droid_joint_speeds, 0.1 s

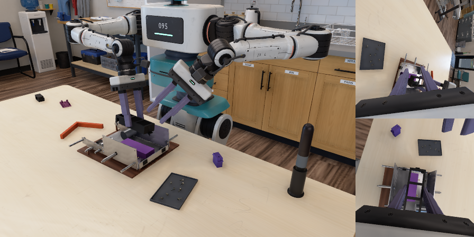R joints 89 11 -95 103 80 -69 -2, 398 90 136, 12 27 -95, 99 8 15, 52. L joints 77 89 -78 124 108 -48 -118, 439 251 226, 41 -57 -71, 41 -58 70, 41. Torso joints 354. Base. Camera 990 831 577, -67 -61 -42, -67 75 -1

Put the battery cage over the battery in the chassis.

[-0.23, -0.10, -0.23, -0.14, -0.24, 0.19, -0.03, 0.68, -0.03, 0.00, -0.02, 0.00, -0.01, 0.04, -0.02, 0.68, 0.015, 0.000, 0.000, 0.00]
